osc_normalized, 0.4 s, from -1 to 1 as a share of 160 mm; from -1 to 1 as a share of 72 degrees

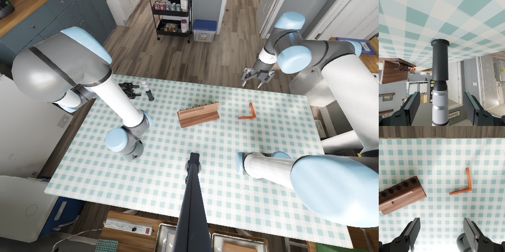R 431 -246 331, 1 1 -100, 0 -100 -1, 71. L 459 469 121, 45 -82 -34, 88 48 1, 71. Camera -100 9 842, 42 6 -91, 15 -99 0

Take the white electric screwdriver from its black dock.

[0.000, 0.001, 0.000, 0.000, 0.000, 0.000, -0.66, 0.041, -0.109, -0.001, 0.000, 0.000, 0.000, -0.65]
